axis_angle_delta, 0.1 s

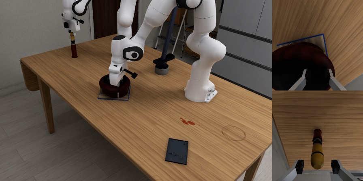R 364 -621 206, 0 -1 -100, -1 100 -1, 56. L 446 70 106, 0 -1 -100, 85 52 -1, 24. Camera 1236 1090 859, -57 -63 -53, -75 66 3

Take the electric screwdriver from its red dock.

right position: 0.0 0.0 -1.7; rotation: -0.61 -0.75 -0.23 0.2
left rotation: 0.70 -0.13 0.71 0.1
